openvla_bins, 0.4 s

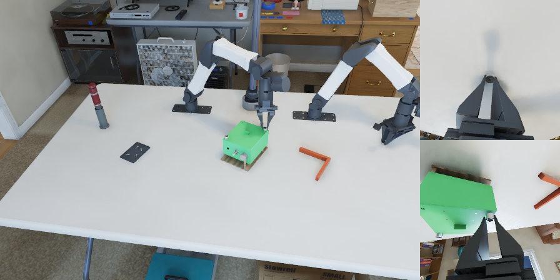R 225 -55 1398, 2 98 17, 99 0 -11, 17. L 740 6 1444, 5 77 64, -30 -60 74, 17. Camera 979, -5 -77 -64

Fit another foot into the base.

128 129 129 129 128 128 55 128 128 128 128 128 128 54
